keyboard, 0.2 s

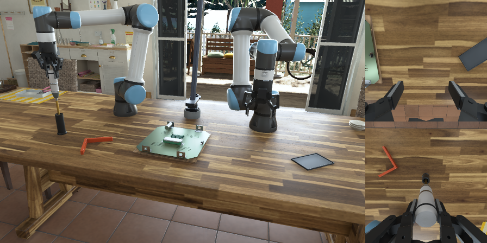R -623 264 1289, -1 100 1, -97 -1 26, 35. L 322 378 1055, 0 100 -1, 97 0 -26, 85. Camera 1338, 0 37 93, 100 -1 0

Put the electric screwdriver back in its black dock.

R> f4 x12
